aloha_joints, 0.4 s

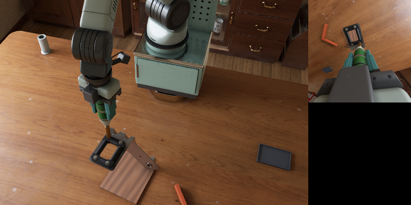R joints 33 22 30 106 -13 54 19, 440 -98 328, 1 0 -100, -27 -96 0, 38. Camera 923 170 1002, -62 -16 -77, -26 96 1
[0.569, 0.383, 0.520, 1.858, -0.230, 0.947, 0.324, 0.40]

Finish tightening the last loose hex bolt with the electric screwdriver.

[0.567, 0.388, 0.517, 1.863, -0.234, 0.937, 0.327, 0.29]
